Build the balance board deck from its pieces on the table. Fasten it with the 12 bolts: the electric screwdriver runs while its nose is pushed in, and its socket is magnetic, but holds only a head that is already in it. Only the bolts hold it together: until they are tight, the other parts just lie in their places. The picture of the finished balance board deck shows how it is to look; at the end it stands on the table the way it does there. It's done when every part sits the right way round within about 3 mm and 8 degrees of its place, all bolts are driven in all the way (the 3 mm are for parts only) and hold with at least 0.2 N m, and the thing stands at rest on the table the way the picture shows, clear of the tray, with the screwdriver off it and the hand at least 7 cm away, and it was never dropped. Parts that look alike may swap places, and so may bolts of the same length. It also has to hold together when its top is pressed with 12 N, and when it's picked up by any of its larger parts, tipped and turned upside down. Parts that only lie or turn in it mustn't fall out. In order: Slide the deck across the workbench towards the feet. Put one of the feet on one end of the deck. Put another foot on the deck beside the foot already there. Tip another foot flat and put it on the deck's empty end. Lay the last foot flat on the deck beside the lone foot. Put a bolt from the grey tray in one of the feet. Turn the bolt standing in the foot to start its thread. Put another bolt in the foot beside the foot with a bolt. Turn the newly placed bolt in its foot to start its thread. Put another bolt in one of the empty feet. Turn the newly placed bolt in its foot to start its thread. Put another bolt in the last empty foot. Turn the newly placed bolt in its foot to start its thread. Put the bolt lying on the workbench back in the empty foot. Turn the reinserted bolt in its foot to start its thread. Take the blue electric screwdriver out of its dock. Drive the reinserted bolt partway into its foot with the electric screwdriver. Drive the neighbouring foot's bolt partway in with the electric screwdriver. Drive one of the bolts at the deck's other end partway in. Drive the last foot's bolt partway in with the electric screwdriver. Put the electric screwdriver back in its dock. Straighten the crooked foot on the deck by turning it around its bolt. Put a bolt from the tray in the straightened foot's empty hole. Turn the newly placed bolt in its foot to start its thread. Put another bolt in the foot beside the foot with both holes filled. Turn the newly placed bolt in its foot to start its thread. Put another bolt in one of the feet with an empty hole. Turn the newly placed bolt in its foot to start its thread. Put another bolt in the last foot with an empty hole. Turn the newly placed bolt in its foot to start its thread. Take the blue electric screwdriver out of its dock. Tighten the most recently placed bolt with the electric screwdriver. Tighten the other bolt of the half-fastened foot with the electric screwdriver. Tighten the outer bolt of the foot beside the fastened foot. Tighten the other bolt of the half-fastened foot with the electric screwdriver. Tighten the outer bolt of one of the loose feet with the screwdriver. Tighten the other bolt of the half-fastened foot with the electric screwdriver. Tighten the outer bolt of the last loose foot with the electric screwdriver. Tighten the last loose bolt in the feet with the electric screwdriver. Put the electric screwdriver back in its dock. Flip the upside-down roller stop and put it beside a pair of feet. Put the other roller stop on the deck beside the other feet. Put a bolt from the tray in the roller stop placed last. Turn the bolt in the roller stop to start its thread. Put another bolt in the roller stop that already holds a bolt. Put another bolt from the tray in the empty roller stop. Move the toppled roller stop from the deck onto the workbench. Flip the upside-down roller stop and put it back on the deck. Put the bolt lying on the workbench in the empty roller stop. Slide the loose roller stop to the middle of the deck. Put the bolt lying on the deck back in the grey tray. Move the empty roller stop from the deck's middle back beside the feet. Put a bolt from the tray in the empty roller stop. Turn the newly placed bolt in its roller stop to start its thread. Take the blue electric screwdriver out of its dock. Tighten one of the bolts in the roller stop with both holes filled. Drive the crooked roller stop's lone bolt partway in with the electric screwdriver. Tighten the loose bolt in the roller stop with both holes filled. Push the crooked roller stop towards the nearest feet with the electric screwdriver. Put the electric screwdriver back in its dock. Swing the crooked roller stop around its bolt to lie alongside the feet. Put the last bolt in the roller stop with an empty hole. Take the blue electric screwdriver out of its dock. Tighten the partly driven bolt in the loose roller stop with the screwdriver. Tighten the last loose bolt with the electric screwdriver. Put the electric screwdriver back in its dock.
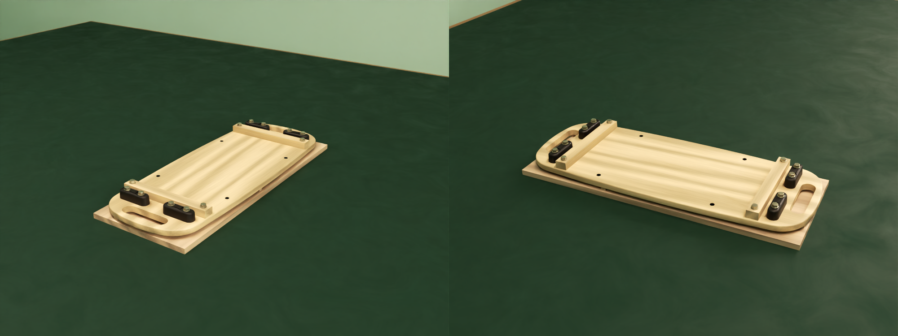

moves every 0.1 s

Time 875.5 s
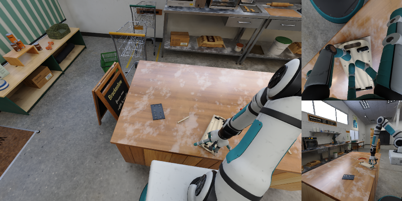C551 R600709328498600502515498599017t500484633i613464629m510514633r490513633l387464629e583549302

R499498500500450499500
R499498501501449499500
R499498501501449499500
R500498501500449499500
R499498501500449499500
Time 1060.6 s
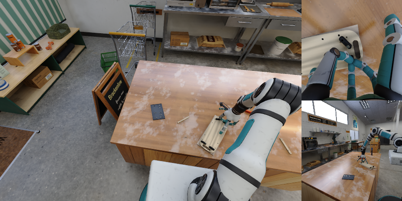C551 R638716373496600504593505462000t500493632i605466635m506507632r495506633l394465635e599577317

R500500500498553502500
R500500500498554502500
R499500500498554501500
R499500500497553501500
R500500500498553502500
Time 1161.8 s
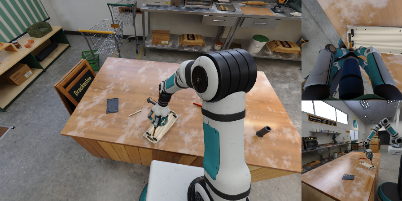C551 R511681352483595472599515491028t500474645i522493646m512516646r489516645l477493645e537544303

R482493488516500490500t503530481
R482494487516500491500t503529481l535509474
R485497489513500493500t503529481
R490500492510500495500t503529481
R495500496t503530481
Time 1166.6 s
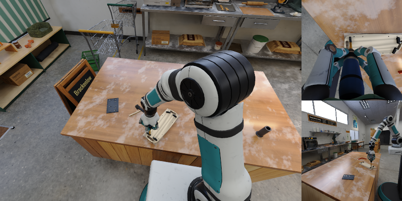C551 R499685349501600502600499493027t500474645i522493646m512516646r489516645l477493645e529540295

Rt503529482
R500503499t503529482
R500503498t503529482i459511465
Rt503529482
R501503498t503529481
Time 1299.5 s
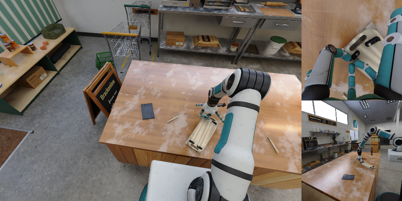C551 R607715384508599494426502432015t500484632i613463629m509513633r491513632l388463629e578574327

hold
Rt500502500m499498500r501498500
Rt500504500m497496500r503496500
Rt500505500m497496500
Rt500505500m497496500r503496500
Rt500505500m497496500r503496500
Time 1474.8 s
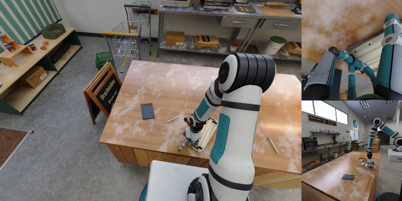C551 R568715337508599494587490452004t500490632i606466635m506508632r494509632l394466634e560554317

R500493500496451503500t500491501i505498496m505507501r495506500l496499497
R500493500496451504500t500492501i505498496r495506500l496499497
R501492499496452504500t500499501i503499497m501501501r499501501l496499497
R501493499497452503500t500500501m500501500r500501500
R500494500497453504500t500501500i501500499l498499498
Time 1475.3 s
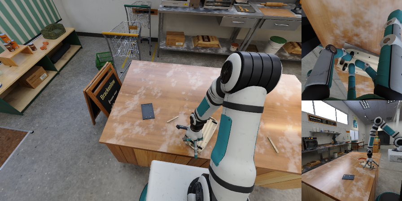C551 R568711337508599494595494532016t500484633i611464631m510513633r490513633l388464630e559551314

R499496501497454504500i503499497
R500497501498454504500
R500497501498453504500
R499497502498454504500
R499497502499455503500
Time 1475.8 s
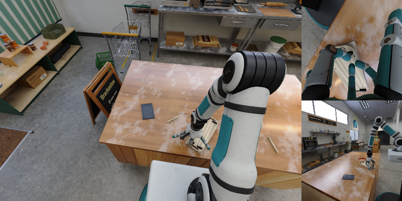C551 R567710339505600495529503596017t500484633i611464631m510514632r490514632l388463629e560550312

R499497501499455503500
R499498501499456503500
R500498502499456503500
R500497502499455503500
R499497501500455503500
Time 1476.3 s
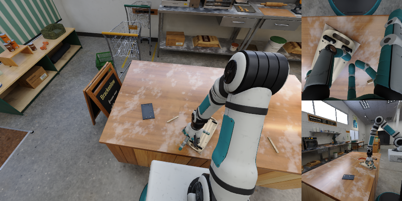C551 R567709340503600497448504585017t500484633i611464631m510514632r490514632l388463629e560549311

R499498501500455502500
R500498501501455502500
R500497502501457502500
R500497501500459502500
R500498501500466501500
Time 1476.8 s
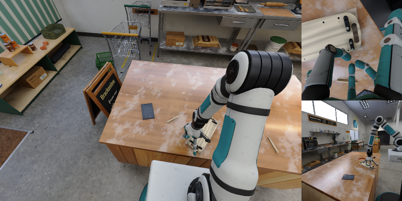C551 R566708341501600499403501523017t500484633i611464631m510514632r490514632l388463629e560548311

R500499500501477501500
R500499499501488501500
hold
hold
hold
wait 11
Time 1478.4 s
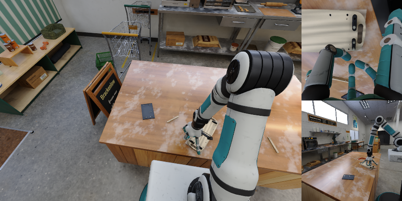C551 R566708341500600500400500507017t500484633i611464631m510514632r490514632l388463629e561548310

hold
R501500499500493499500m500499500r500499500
R502502497499476499500
R502504495497462498500
R502505495497456498500
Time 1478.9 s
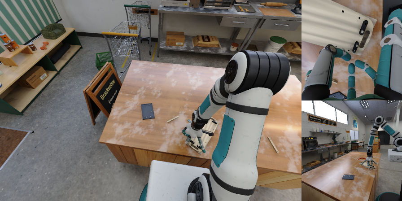C551 R566709340503600498405502468016t500484633i611464631m510513632r490513632l388463629e560549311

R502505495497456499500
R503504495496456499500
R503504494496457499500
R502504495496458500500
R502504496496465500500
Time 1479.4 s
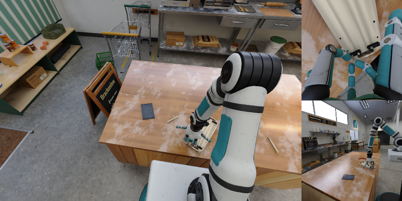C551 R568712338507600494458498409016t500484633i611464631m510513632r490513632l388463629e560551314

R502506497497478500500
R501506498499490500500
R500503499
hold
hold
R501499499500500500500
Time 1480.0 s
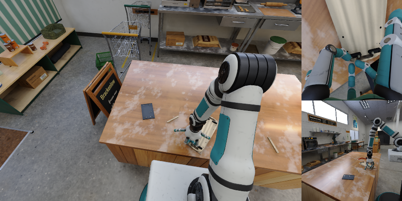C551 R568714337508599493472496404016t500484633i611464631m510513632r490513632l388463629e559553316

hold
R501500499
R502502499
R502503499
R501504499
R501503499
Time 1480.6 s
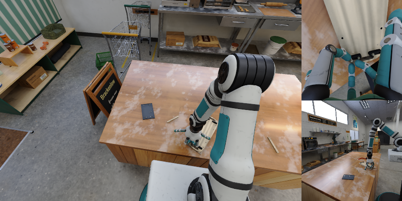C551 R568715337508599493471496404016t500484633i611464631m510513632r490513632l388463629e560554317

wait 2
Rt500501500i501500499m499499500
Rt500505500m497497500r503497500
Rm497496500
Rt500505500i502499498m497496500r503496500
Rt500505500m497496500r503496500
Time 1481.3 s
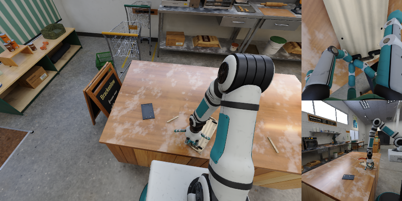C551 R568716337508599493471496404008t500489633i610464632m507510633r493510633l388463629e560554317

Rt500505500m497496500r503496500
Rt500505500m496495500r503496500
Rt500501499m499499499r501499499
Ri500501500m498499497r501499497l502501502
Ri499501501l503501503
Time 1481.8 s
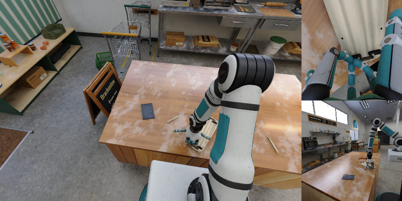C551 R568715337508599494471496404003t500492633i611464631m506507634r493508633l388464629e560554317

Ri498501502
Rm499500499r502499499l504501503
Rl504501504
Rt500501499
Rr501499499
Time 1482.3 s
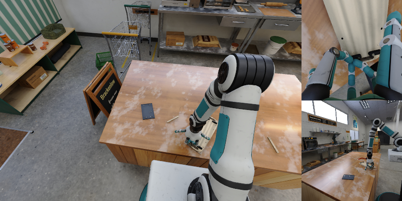C551 R568716337508599493471496404003t500492632i609465633m506507632r494508633l392465634e560554317

Rm498499499l500500499
hold
R500500499501515499500
R500500499503536498500l497499497
R500499500504548497500
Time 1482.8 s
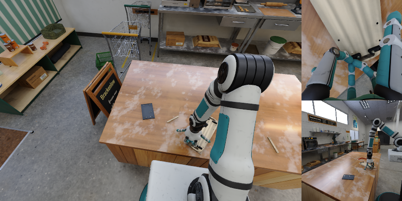C551 R568716337508599493448498414001t500492632i609465633m505507632r494508632l396466637e560554317

R501499500504551496500
R501500499504551496500
R501500499505551496500
R501500499504551497500
R501500499504551497500
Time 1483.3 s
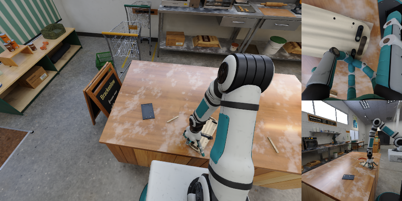C551 R569716337508599493401508493001t500492632i609465633m505507632r494508632l396466637e560554317

R501500499504551496500
R501500499504550496500
R501500499504551497500
R501499499505551497500
R501499499505551497500
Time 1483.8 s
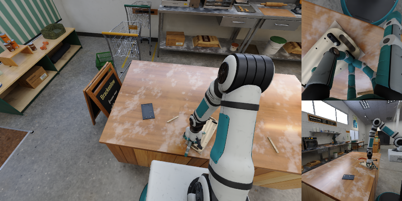C551 R569716337508599493438510578001t500492632i609465633m505507632r494508632l396466637e560554317

R500500498504551497500
R500500499504551497500
R500500499504551496500
R501499499504551496500
R501499499504551497500
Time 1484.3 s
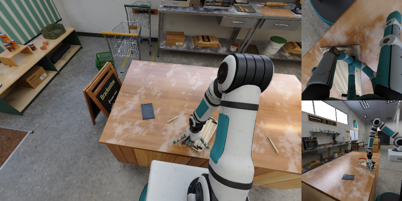C551 R568716337509599493519505598001t500492632i609465633m505506632r494508632l396466637e560554317

R501499499504551497500
R500500499504550497500
R500500499505550497500
R500499499505551496500
R500499499504551496500
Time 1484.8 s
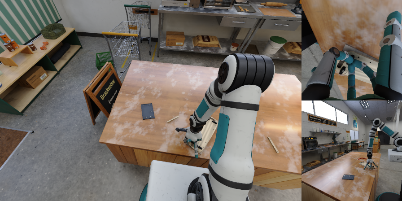C551 R568716337508599494594494532001t500492632i609465633m505506632r494508632l396466637e560554317

R500499499504551497500
R501499499504551497500
R501500500504551497500
R500500500504551496500
R500499499504550496500l498499498
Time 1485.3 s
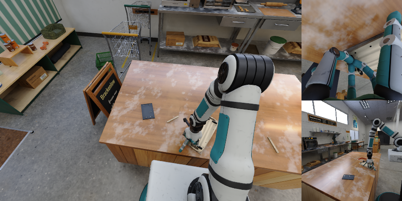C551 R568716337508599493580490441001t500492632i609465633m505506632r494508632l396466637e560554318

R500499499503535497500t500499500m501502500r500501500
R500499499502515499500t500494501i502499498m503505501r498503500
R500498499500497500500t500490501i503499497m506508501r495506500l489497491
R501496500499486501500t500490501i504499496m506508501r495506501
R501494500499478502500m504505501
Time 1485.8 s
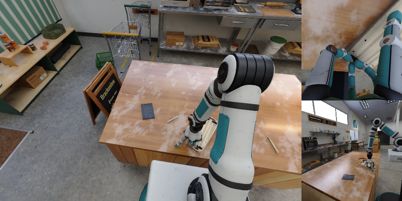C551 R568715337508599493565490425016t500484633i610464632m509513632r491513632l392465634e560554317

R501492500498473502500t500499500i504499496m500501500r500501500l496499496
R502489498498471503500t500502500m499499500r501499500l497499497
R504487495499470504500
R506489491501473504500
R508492489502477504500
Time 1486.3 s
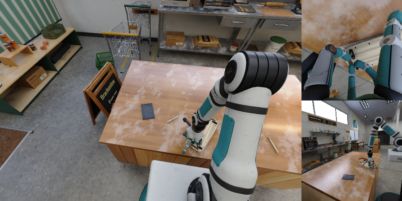C551 R570710336506600496594493467017t500484633i610465632m510514632r490513633l389464631e561549312

R509494488503480505500
R508495490503484504500
R506496492502488503500
R503497496501493502500
hold
